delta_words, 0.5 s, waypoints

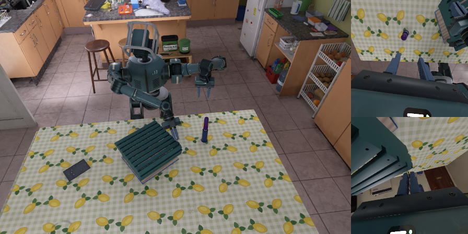R -13 1079 927, 33 70 -63, 93 -12 36, 6. L 156 879 1098, 0 100 0, -100 0 9, 46. Base. Camera 1283, -1 70 72, 100 2 0

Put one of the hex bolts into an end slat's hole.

R left 1 down 4 near 1 tipaway 0 close 5 L right 0 B500500500
